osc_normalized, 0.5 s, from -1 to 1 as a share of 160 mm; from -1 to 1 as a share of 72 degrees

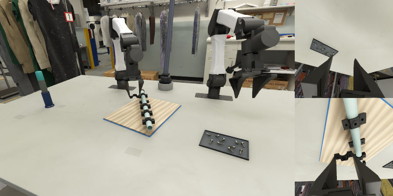R 320 -70 78, 30 12 -94, -37 93 0, 48. L 313 402 126, 40 13 -91, -31 95 0, 61. Camera 971 268 381, -84 -35 -41, -37 93 -4

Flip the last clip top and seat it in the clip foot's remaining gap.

[-0.113, 0.218, -0.028, 0.003, -0.001, 0.081, -0.21, 0.000, 0.000, 0.000, 0.000, 0.000, 0.000, -0.64]
